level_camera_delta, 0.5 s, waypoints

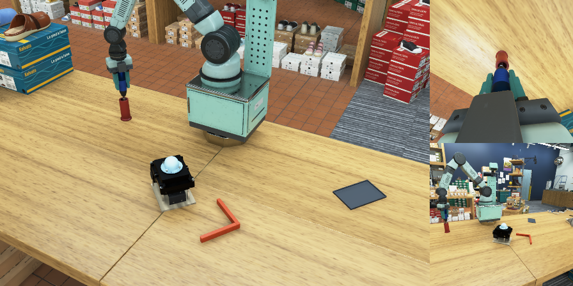R -383 815 1604, 0 100 0, -90 0 -44, 33. Camera 973, 0 57 82, 100 0 0

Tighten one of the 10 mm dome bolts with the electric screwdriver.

R499418500500500500467
